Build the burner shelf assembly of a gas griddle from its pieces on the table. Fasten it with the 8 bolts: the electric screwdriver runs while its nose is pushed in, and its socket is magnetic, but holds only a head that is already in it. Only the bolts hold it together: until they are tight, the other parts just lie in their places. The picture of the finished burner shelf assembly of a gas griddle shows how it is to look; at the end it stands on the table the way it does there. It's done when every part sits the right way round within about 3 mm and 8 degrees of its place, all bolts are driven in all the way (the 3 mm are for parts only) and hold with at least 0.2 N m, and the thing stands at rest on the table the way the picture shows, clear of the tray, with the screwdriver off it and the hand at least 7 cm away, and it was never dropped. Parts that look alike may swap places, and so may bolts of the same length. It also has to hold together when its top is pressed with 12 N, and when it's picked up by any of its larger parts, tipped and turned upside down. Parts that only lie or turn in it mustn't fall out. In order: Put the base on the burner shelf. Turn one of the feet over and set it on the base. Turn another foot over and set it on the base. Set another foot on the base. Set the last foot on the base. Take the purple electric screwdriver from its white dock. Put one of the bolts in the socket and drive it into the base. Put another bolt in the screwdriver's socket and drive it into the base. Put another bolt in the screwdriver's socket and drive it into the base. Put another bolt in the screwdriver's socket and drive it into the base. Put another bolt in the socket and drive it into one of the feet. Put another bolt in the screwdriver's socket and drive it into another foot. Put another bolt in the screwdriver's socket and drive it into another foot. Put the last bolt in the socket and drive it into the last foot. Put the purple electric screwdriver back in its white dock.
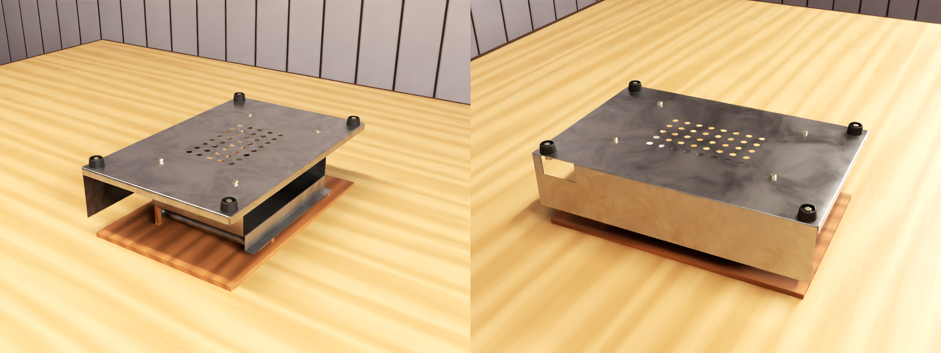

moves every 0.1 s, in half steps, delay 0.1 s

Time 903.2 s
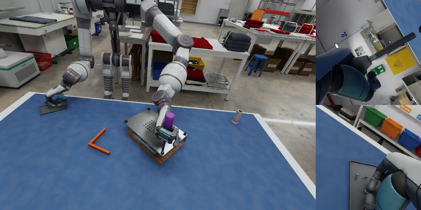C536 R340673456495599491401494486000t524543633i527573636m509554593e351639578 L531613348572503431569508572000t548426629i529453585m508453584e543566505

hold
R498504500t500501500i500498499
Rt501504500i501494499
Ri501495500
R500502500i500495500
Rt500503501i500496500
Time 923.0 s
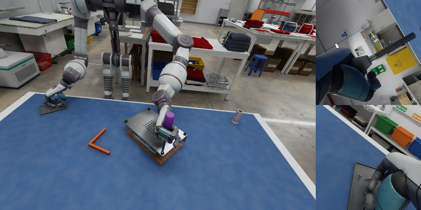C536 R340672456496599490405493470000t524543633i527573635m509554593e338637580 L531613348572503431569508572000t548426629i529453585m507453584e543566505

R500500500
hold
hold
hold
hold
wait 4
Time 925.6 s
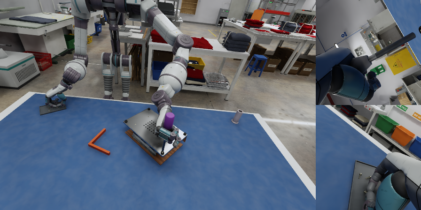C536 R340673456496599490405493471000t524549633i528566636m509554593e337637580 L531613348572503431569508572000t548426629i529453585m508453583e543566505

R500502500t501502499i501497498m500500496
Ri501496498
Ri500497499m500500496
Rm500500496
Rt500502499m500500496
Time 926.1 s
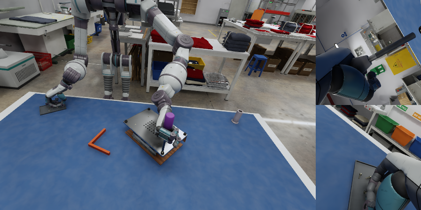C536 R340673456496599490405493471000t524549632i528565635m509554589e337637580 L531613348572503431569508572000t548426629i529453585m508453583e543566505

Rm500500496e614516523
Rm500500497
hold
hold
Lm500490489
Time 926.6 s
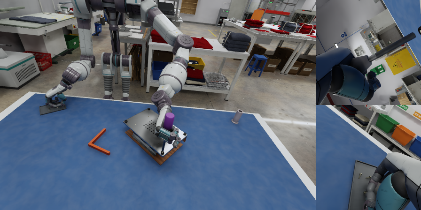C536 R340673456497599490405494470000t524549632i528565635m509554583e352639583 L531613348572503431569508572000t548426629i529453585m508453583e543566505

hold
hold
hold
hold
hold
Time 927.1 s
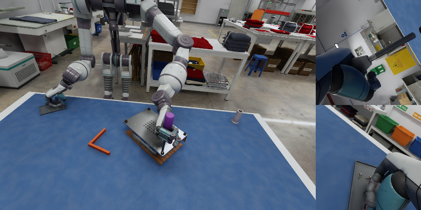C536 R340673456496599490405493471000t524549632i528565635m509554583e352639583 L531613348572503431569508572000t548426629i529453585m508453583e543566505

hold
hold
hold
hold
Li502491485
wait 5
Rt501502499
hold
hold
Li501490486
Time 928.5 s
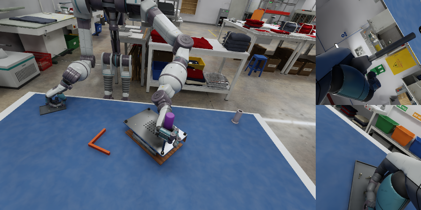C536 R340673456496599490405493471000t524549632i528565635m509554583e352639583 L531613348572503431569508572000t548426629i529453585m508453583e543566505

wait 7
R500498500 L495492503
R500492500e484498496 L484476510
R500482500e469496491 L469456516
R498466500e453494487 L458438522i502490486
R504452499498496498500e434492482 L448428527
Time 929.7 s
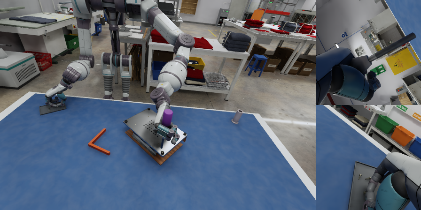C536 R340672456496599490405493470000t524549632i528565635m509554583e349639582 L528608350572503431569508572000t548426629i529453585m508453583e545564506

R520432491493486493500e420488482 L443420530
R535420481488476488500 L441416530
R551422471482466483500e464492499 L441412532
R559430466479460481500 L441414532
R560434464477458478500 L437416533
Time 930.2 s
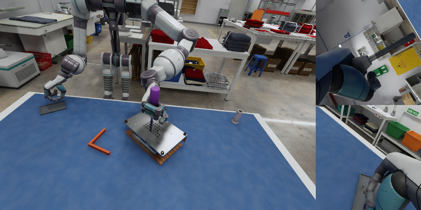C536 R347655452505598481410496456000t524549632i528565635m509554583e334636579 L513588357572503431569508572000t548426629i529453585m508453583e550556508

R560436462475458474500e467494503 L430424534500502502500e505472493
R560440460474458472500 L420442539500504502500
R562446461472458470500 L409460541500506500500
R563450459472458468500 L403480544502508500500e488502486
R563452457473458464500t500503499 L402492546502508502500
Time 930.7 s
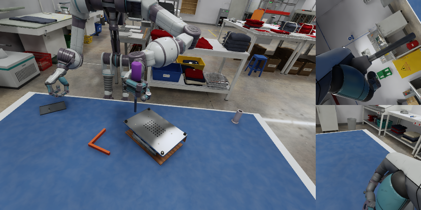C536 R365639441534589469432501427000t524549632i528565635m509554583e327635579 L494572367570502429571508570000t548426629i529453585m508453583e551552507

R563454457475458462500 L405496545500510502500
R563458457477458460500e446476468 L403496544500510502500e478510483
R561464454481458461500t501503499 L403494544500510500500
R559468454484458459500 L403496544502510500500
R559474454488458458500 L405500545502510502500e469512475
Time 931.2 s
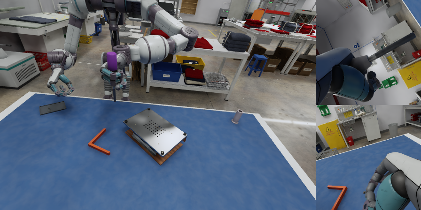C536 R384627431570567474464502407000t524549633i528565635m509554583e315630571 L468570378563502423577509563000t548426629i529453585m508453583e546554503

R559476454490460458500 L409496543502510502500
R557478454494462459500e470462415 L413496540500508500500
R557484456498464461500 L420506539502506500500
R558490452502464462500 L428514536502504502500
R566494451504462460500 L439518532e464520481
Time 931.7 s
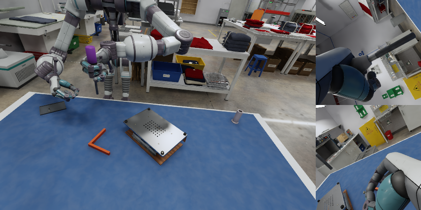C536 R399621421592540498497502400000t524549633i528565635m509554583e307621551 L447570388557502418582508557000t548426629i529453585m508453583e538558496

R567494453504462460500 L454520526
R563494459505466464500 L463518519500502500500
R549496467504472472500 L471518516
R538496475503478480500 L478512513
R520496487502488488500 L487504508502500502500
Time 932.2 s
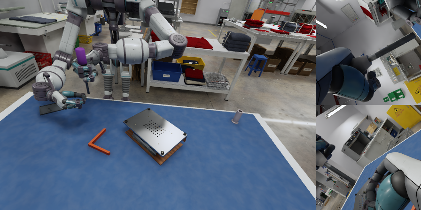C536 R417619411595505532532501405000t524549633i528565635m509554583e330619528 L432576395556502417583508556000t548426629i529453585m508453583e530564493

R507498495
hold
L500498502
hold
hold
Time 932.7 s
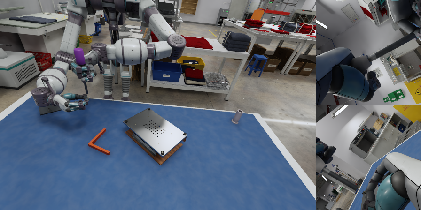C536 R419618409593500537537500407000t524549633i528565635m509554583e335618524 L430576396556502417583509556000t548426629i529453585m508453583e529565493

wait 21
Lm501489490
hold
hold
hold
Lm500490489
hold
hold
hold
hold
hold
hold
hold
Rt500503498
hold
hold
hold
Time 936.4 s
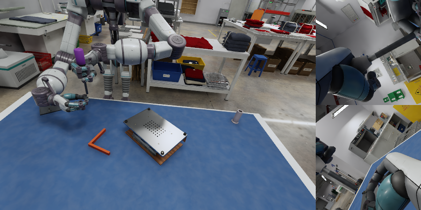C536 R419618409593500537537500407000t524549633i528565635m509554583e335618524 L430576396556502417583509556000t548426629i529453585m508453583e529565493

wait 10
Li502491485
Lm500490488
hold
hold
Lm500490489
hold
hold
hold
hold
hold
hold
hold
Rt501504498
Li501490486
hold
hold
hold
hold
hold
Li502490486
hold
Ri500498500
hold
